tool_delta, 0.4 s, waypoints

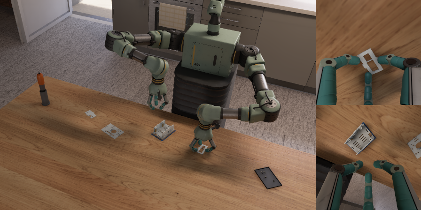R 37 1018 1302, 0 100 -1, -92 1 40, 30, tips 0 -23 147, 20 11 147, -20 12 147. L 267 1154 1136, 0 100 0, 86 0 -51, 44, tips 0 32 136, 25 -15 136, -25 -15 136. Base. Camera 1158, 3 61 79, 100 -4 0

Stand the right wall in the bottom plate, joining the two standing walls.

R500500500500500500501i500500500m500500500 L501499504500500500485t500494496i495503494m505503494 B500500500
